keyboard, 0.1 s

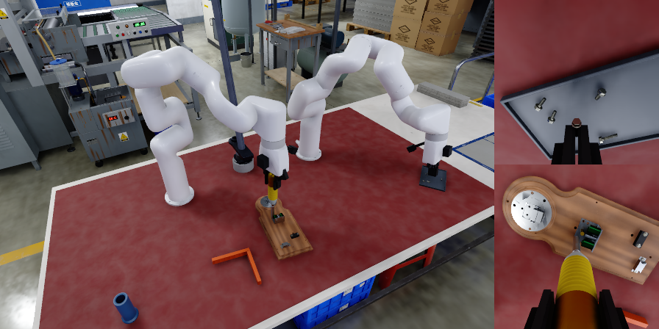R 50 650 772, -1 100 -1, 64 0 -77, 34. L 737 804 973, 14 97 -17, 76 0 65, 2. Camera 858, -3 60 80, 100 6 0

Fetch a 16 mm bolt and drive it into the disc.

R> f2 x13 L> a6 r2 s4 e3 x2
